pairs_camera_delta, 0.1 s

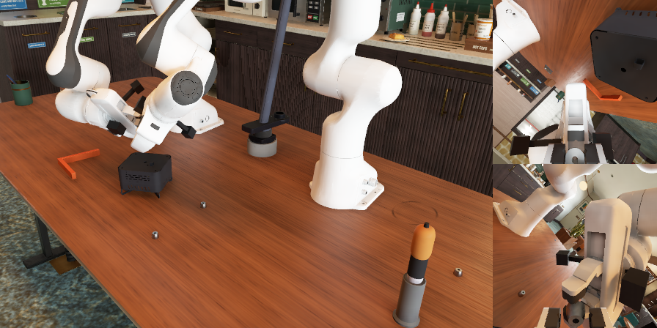R -274 -119 1159, 89 20 -41, -29 -45 -85, 26. L -252 -115 1149, -46 15 87, -36 87 -34, 17. Camera 1368, 1 -90 -43

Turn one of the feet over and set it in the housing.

R: position x=+0 y=+0 z=+0 grip=-6 | L: position x=+0 y=+0 z=+0 grip=-6
